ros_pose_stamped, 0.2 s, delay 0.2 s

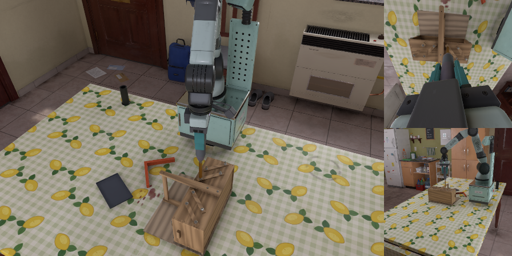R 370 102 1094, 0 1 -100, -96 -26 0, 32. Camera 1009 379 1735, -69 -33 -64, -42 91 -2
pose: {position: {x: 0.3699, y: 0.1021, z: 1.0936}, orientation: {x: -0.795, y: 0.607, z: 0.001, w: 0.004}}
gripper: {position: 0.0318}

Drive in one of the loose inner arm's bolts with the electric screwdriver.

pose: {position: {x: 0.3696, y: 0.1018, z: 1.0936}, orientation: {x: -0.795, y: 0.607, z: 0.003, w: 0.000}}
gripper: {position: 0.0180}
